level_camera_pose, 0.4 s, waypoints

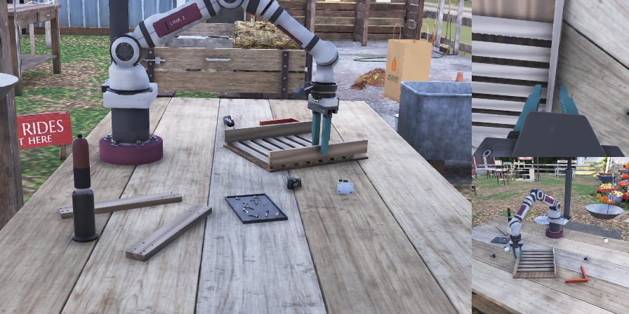R 230 428 1564, 0 100 0, 46 0 -89, 30. Camera 475, 1 28 96, 100 -2 0
R558607641500600500546500411030

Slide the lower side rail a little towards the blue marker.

R557608641500600500546500411000
